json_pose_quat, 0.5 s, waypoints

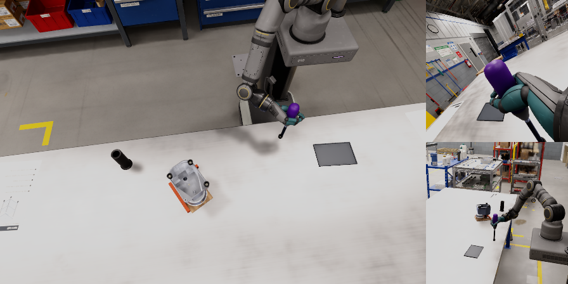R 454 -117 152, 5 97 -22, 100 -5 -2, 0, tips 13 37 102, 18 48 103, 3 38 103. Base. Camera 897 -441 870, -46 0 -89, 8 100 -4
{"arm": {"position": [0.454, -0.117, 0.152], "rotation": [0.435, -0.569, -0.534, -0.449], "gripper": 0.000, "thumb": [0.013, 0.037, 0.102], "index": [0.018, 0.048, 0.103], "middle": [0.003, 0.038, 0.103]}, "base": [0.000, 0.000, 0.000]}

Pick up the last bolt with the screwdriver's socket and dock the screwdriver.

{"arm": {"position": [0.438, -0.121, 0.153], "rotation": [0.515, -0.453, -0.637, -0.353], "thumb": [0.011, 0.041, 0.101], "index": [0.017, 0.047, 0.103], "middle": [0.004, 0.036, 0.102]}}
